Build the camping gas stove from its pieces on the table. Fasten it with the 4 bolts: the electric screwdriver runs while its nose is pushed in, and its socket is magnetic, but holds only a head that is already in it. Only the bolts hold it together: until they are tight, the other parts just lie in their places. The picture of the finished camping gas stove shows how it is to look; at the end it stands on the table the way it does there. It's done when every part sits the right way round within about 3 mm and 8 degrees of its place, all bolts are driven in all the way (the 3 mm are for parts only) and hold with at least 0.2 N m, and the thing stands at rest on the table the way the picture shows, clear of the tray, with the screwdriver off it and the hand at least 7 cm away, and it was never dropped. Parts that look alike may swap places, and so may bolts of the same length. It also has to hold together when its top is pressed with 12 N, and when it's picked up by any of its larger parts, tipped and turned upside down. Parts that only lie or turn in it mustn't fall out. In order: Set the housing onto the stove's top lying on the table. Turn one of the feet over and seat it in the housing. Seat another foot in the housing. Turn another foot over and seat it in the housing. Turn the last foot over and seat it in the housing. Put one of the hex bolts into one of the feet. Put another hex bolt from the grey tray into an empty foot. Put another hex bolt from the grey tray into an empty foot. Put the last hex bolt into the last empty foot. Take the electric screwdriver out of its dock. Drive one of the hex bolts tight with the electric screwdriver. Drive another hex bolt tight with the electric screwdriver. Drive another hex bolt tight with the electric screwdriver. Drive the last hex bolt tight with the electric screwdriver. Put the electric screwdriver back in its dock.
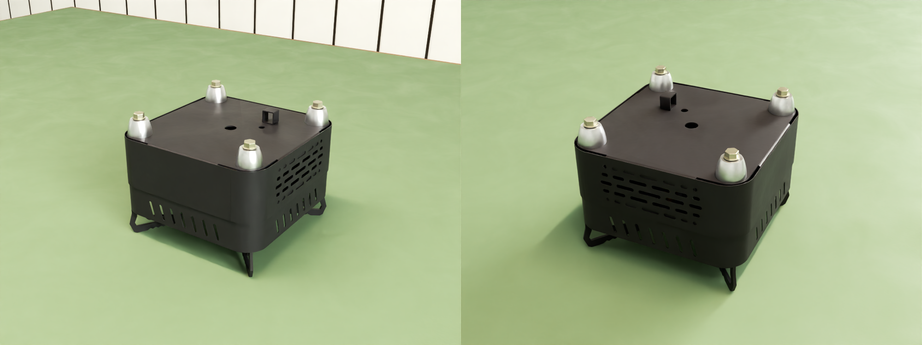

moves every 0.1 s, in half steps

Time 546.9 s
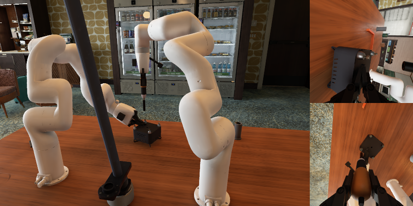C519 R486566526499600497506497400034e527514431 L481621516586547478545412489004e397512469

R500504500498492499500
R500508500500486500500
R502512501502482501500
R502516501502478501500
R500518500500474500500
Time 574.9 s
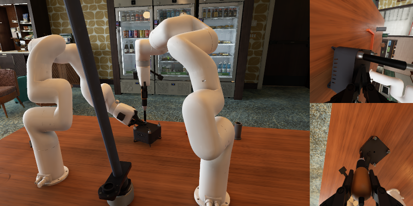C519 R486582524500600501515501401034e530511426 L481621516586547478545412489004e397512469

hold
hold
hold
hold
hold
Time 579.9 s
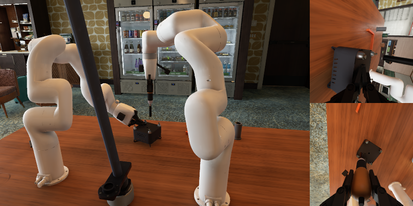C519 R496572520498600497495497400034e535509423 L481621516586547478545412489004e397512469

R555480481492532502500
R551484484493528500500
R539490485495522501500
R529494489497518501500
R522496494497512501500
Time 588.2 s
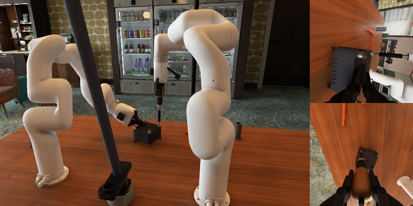C519 R508578515495600492470491405034e542506419 L481621516586547478545412489004e397512469

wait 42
R500502500
R501504498
R499506497
R498504499
R498504499 L499508497
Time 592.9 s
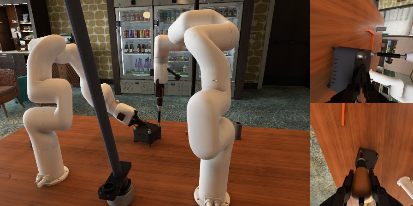C519 R508579515495600492470491405034e542506419 L481621516586547478545412489004e397512469

R500504500
R500502500
hold
hold
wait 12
R499498495503500499500
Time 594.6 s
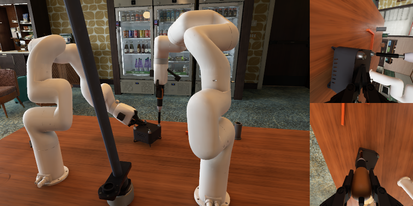C519 R508580515495600492470491405034e542506419 L481621516586547478545412489004e397512469

R494500487506500497500
R491502483510500494500
R489504482510500494500
R495506485506500497500
R498510492
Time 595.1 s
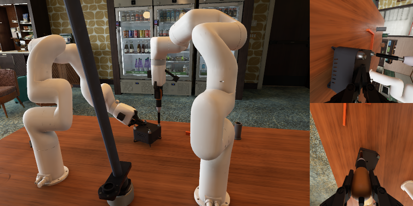C519 R506580511500600500470500405034e547504414 L481621516586547478545412489004e397512469

R500516496500500500500
R500518496
R500518496
hold
hold
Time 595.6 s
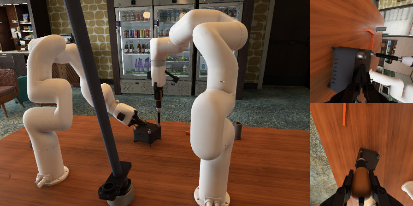C519 R506581511500600500470500405034e547504414 L481621516586547478545412489004e397512469

hold
hold
hold
R502516497
hold
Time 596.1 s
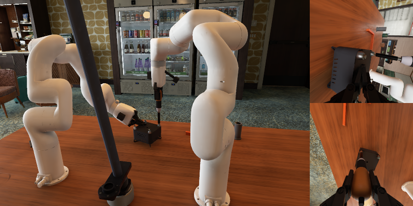C519 R506581511500600500470500405034e547504414 L481621516586547478545412489004e397512469

hold
hold
hold
R500516496
hold
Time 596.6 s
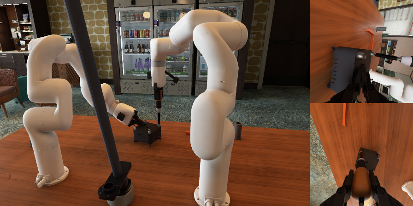C519 R506581511500600500470500405034e547504414 L481621516586547478545412489004e397512469

hold
R502516497
R502516497
hold
R502516497
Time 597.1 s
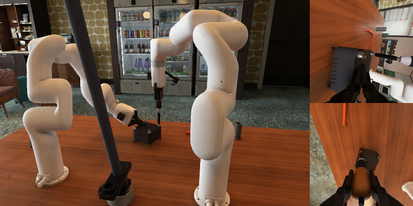C519 R506581511499600500470500405034e547504414 L481621516586547478545412489004e397512469

hold
hold
R500516496
hold
R502516497
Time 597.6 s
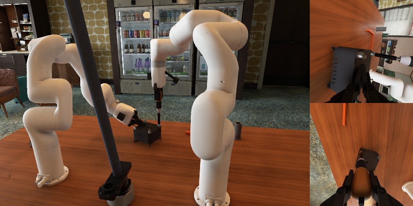C519 R506581511500600500470500405034e547504413 L481621516586547478545412489004e397512469

R502516497
hold
hold
R502516497
hold
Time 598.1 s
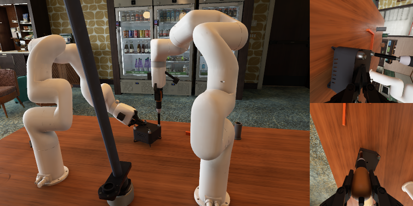C519 R506582511499600500470500405034e547504414 L481621516586547478545412489004e397512469

R500516496
hold
R500516496
hold
hold
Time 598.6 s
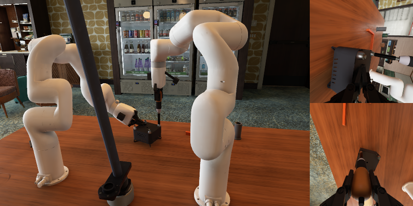C519 R506582511500600500470500405034e547504414 L481621516586547478545412489004e397512469

R502516497
hold
R502516497
hold
hold
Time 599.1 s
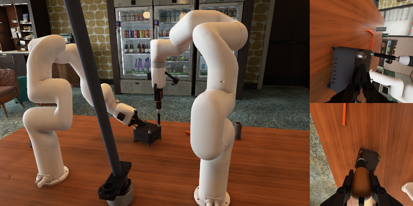C519 R506582511500600500471500404034e547504414 L481621516586547478545412489004e397512469

hold
hold
R500516496
hold
hold
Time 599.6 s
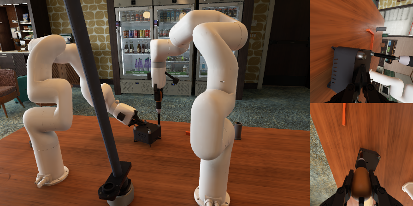C519 R506582511500600500470500405034e547504414 L481621516586547478545412489004e397512469

hold
hold
hold
hold
hold
